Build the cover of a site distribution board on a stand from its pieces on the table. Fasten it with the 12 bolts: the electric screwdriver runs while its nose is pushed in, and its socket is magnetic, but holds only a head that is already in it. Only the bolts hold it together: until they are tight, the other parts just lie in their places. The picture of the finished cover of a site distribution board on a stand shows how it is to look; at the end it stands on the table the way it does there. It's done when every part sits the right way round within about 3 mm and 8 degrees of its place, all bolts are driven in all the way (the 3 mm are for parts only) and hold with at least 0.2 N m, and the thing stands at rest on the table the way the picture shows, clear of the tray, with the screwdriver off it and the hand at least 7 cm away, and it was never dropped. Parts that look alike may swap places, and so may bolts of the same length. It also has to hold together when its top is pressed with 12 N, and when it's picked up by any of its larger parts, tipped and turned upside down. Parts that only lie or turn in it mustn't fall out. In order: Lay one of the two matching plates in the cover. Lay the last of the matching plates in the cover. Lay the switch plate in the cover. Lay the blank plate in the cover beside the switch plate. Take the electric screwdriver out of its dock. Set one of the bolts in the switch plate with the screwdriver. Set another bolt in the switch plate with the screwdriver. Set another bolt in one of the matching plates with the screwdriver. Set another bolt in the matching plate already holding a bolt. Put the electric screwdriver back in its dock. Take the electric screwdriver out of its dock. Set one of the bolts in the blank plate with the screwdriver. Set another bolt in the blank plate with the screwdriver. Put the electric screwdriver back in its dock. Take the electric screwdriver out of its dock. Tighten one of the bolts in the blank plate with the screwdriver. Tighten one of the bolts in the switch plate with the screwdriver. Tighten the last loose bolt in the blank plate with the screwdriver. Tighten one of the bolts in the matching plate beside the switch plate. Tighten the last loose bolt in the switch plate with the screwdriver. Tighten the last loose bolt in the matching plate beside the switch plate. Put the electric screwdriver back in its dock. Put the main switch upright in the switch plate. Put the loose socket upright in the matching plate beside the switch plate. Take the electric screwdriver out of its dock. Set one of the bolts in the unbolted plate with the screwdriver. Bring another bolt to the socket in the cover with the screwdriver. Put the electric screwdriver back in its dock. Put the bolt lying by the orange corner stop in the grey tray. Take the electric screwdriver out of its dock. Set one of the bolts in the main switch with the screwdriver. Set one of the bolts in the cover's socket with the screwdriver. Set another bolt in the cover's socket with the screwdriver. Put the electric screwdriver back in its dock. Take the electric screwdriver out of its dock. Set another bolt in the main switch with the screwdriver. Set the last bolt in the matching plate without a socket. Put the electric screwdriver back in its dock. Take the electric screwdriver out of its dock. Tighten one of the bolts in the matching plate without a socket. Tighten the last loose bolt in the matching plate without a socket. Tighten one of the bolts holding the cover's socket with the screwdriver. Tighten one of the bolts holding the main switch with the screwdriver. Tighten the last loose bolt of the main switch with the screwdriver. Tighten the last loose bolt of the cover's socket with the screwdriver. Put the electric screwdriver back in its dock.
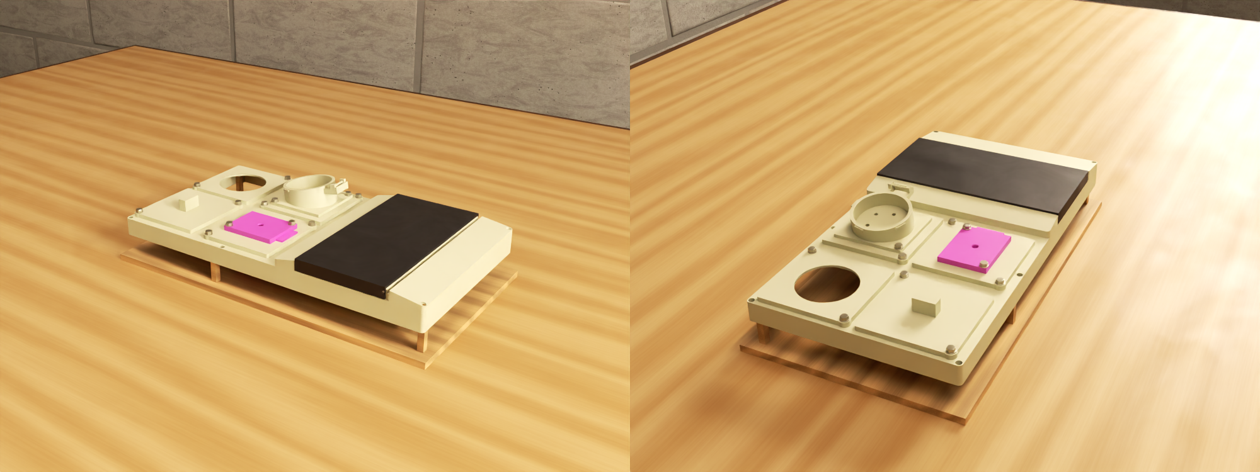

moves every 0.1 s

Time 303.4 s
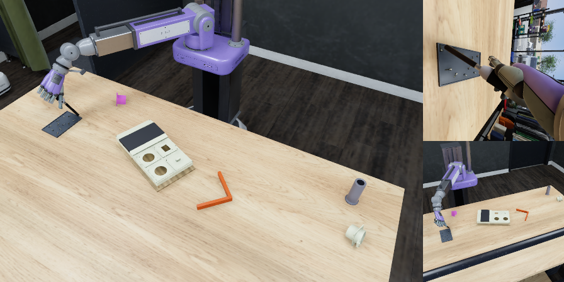C545 R324727540432574505504510401000t565596579i521546588m505537582r489535578l472539573e374685579

R521484498501500517500
R521486498502500517500
R521487498502500516500
R522489498501500516500
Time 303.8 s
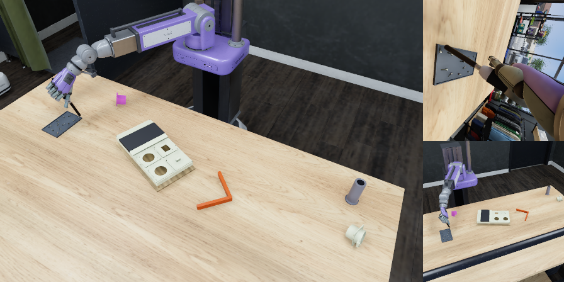C545 R333721539416555506501513401000t565596578i521546588m505537582r489535578l472539573e390687578

R523491498501500517500
R523493497501500516500
R520494497501500513500
R515496498501500510500i500498496
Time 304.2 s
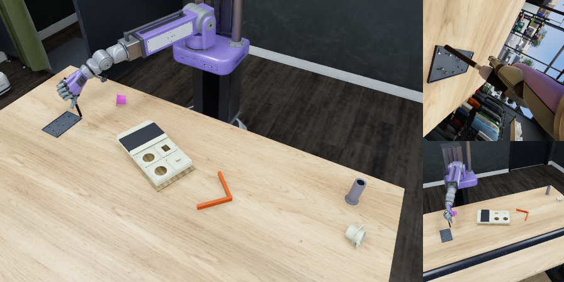C545 R341718537407535507498515401000t565596578i521546588m505537582r489535578l472539573e405691578

R509498499501500506500
R504498500
hold
hold
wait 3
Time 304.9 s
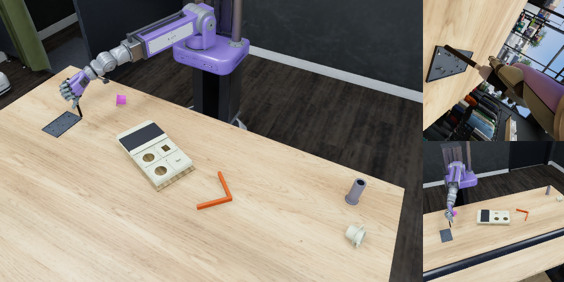C545 R342717537405531507497516401000t565596578i521546588m505537582r489535578l472539573e408693578

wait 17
R500499501
R498500502
R495501504
R491502506
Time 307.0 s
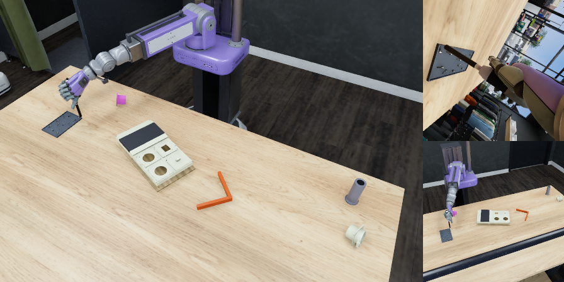C545 R341718538405531507497515401000t565596578i521546588m505537582r489535578l472539573e407693578

R490503506
R492503505
R495502504
R498501503
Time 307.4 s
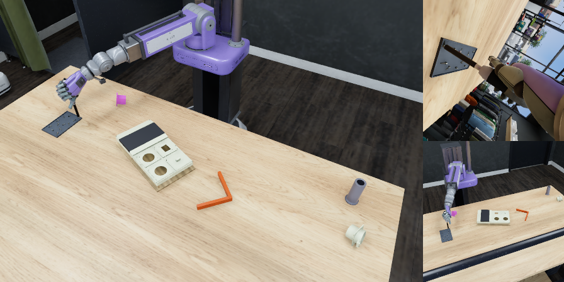C545 R337720540405531507497515401000t565596578i521546588m505537582r489535578l472539573e404695580

R500501502
R500501501
R500501500
hold
